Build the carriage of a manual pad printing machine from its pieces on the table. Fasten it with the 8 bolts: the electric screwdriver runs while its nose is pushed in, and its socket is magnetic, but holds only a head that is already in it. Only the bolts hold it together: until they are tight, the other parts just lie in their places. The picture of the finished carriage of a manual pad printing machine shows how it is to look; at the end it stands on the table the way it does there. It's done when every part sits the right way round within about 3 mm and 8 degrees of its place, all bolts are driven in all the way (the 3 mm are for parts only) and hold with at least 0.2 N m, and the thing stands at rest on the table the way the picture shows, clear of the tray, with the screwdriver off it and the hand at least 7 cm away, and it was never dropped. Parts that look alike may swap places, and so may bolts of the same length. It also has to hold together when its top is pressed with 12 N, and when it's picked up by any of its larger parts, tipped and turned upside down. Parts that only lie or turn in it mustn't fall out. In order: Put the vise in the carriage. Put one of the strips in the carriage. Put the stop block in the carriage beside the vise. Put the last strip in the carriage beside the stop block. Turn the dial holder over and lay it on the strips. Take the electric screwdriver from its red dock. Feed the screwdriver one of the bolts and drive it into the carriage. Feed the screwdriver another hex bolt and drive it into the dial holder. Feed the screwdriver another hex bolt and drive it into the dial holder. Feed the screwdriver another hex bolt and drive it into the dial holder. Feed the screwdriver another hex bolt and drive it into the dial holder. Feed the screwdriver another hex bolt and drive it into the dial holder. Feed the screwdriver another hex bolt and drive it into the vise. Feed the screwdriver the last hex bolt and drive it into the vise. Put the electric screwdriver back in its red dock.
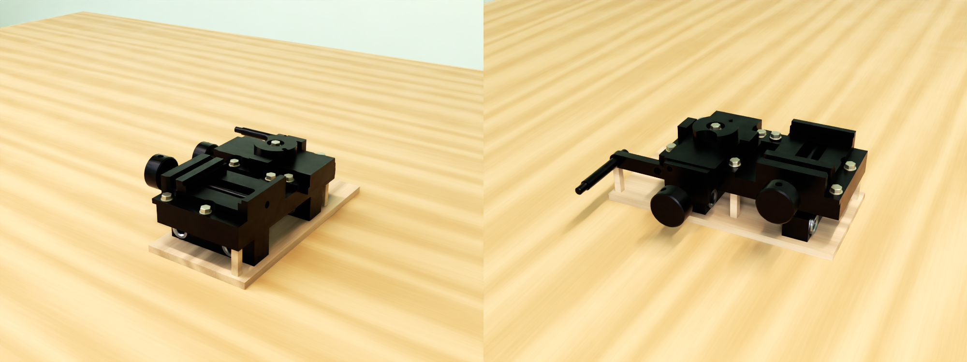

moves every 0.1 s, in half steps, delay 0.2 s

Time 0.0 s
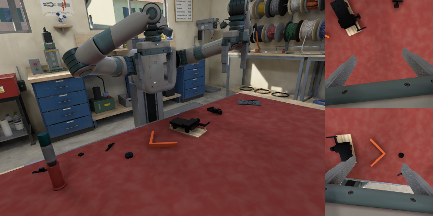C520 R490547444500600500418500443128e414517444 L581542476500600500582500557128e613509546

R501498504 L501498504
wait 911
B494500500
B480500500
L496496508 B467500500
B462500500
R495492508 B470500500
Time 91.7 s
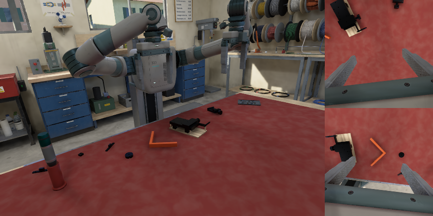C520 R489548445499600501418500443128e412517447 L580543477500600501582500557128e611509549

B485500500
hold
R511508490
hold
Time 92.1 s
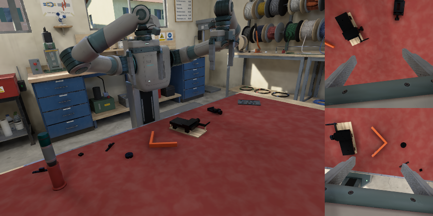C520 R479546458500600499418500443128e405517457 L571541491501600499582500557128e604509559

hold
hold
hold
hold
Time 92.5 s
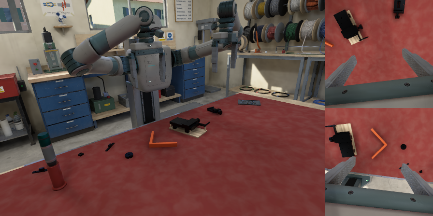C520 R481547456500600501418500443128e405517457 L573543488500600501582500557128e604509559

hold
hold
hold
hold
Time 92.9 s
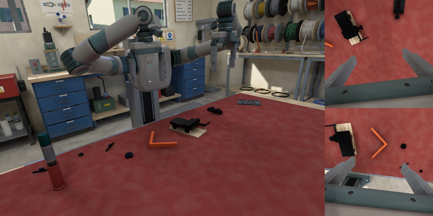C520 R481547456500600500418500443128e405517457 L572542488500600500582500557128e604509559

hold
hold
hold
hold
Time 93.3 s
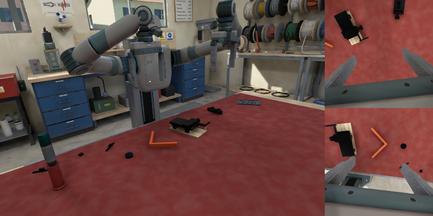C520 R481547456500600500418500443128e405517457 L572542488500600500582500557128e604509559

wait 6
R499498503 L500500506
R487504498500506500500e485494505 L500508513e509496512
R471510491500514500491e462486512 L502520525498502501492e519488529
R445522482500528500500e428478524 L504540545497504499500e537480555
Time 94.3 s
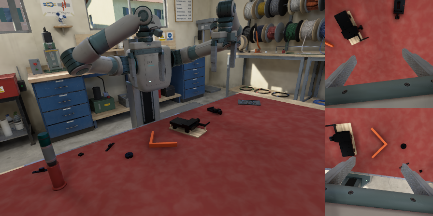C520 R481547456500600500418500443128e405517457 L572542488500600500582500557128e604509559

R420532472500538500492e404476535 L505560566497508499493e546474575
R402540465500548500500e390484542 L508576580497508499500e553476589
R392544460500552500493 L508586588497510499493
R390546459500554500500 L512588591497510499500
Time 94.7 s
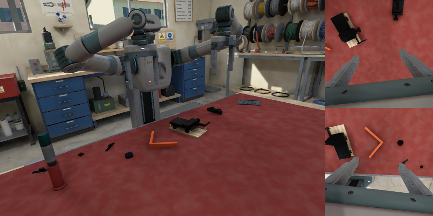C520 R473550453499600501411500454111e395514461 L573548494501600499583499555113e609506567

R389548457498554501493e407538538 L512590591498510501494e555544576
R389546457498554501500 L512590591498508501500
R387544458498554501492 L509588590497510499493
R385544458500554500500 L507590591497510499500
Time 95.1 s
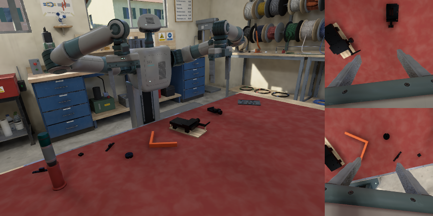C520 R457557447500600501402500479097e377517468 L574561507502600497586499551100e619508581

R386546456500554500493 L507590589496510499493
R386546456499554503500 L509590590497508499500
R387546458499554503493 L511590590497508499495e530554576
R387546458499554503500e447530542 L509592584497508499500
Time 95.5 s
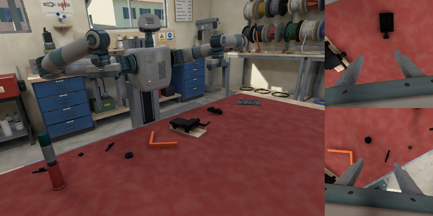C520 R436566439501600501401501515082e363524475 L576578523503600495589500546086e626517593

R387546458498554501492 L507592574497508499500
R387544458498554501500 L505590556498506501500
R388546460498556501493 L504588541500504500500
R387544458498556501500 L502574525
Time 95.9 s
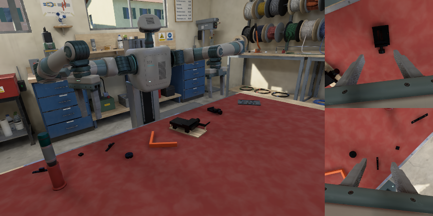C520 R417574431500600501410500545067e354530483 L578594537504600493591500541081e631526606

R387544458499554503492 L500554513500502500503
R386544456501554502500 L500530506
R384544457499554503493 L499512504500500500496
R386544456498554501500
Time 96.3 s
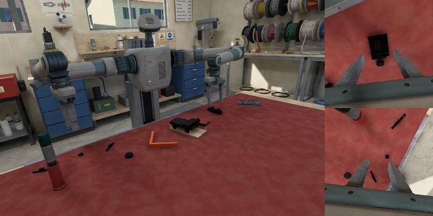C520 R398582424501600501429500571052e347534489 L579607541504600493592500540084e632534610

R387546458498554501493
R390550461498552501500
R400556464498548501500
R420568472499538503500
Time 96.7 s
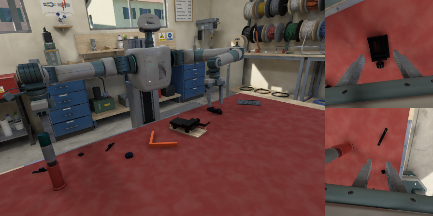C520 R379590417501600501455499589038e344536493 L578609542504600493592500539080e632535610

R441574479499528503500
R468568488499516503500
R485550495498508501503
R497526499
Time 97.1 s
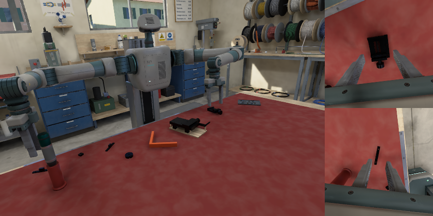C520 R364602411501600502477499597038e344537493 L578609542504600493592500540080e632535610

R499510503498500501496
R501500502498500501500
hold
hold
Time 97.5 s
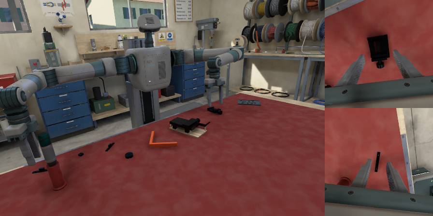C520 R363608410501600501481499598041e344537493 L578609542504600493592500540080e632535610

hold
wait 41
R501498502500500500493 L501500502498500501490
R503506501 L500508500
R505516502500500500491 L500522500500500500493
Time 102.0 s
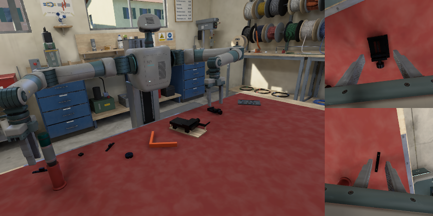C520 R363608410500600501481499598036e344537493 L578609542504600493592500540080e632535610

R507532502 L499536498500500500500
R507544502 L501544496
R506544500497498499500 L501542496
R504536501 L500536500
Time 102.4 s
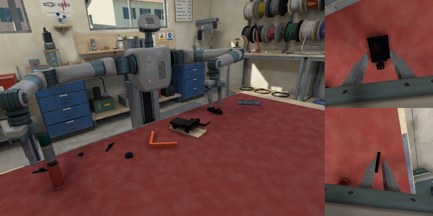C520 R363610410500600501481499598020e344538493 L578611541503600492592500540063e632537610

R503520501 L501524502
R501508502500500500500
hold
hold
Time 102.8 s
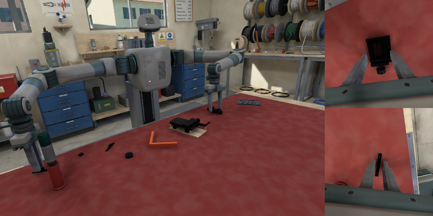C520 R364618410501600500480500598020e345538492 L578618541503600492592500540063e632541609

hold
R499496504500500500480 L501498502500500500460
L501498502500500500460
L501498502500500500490
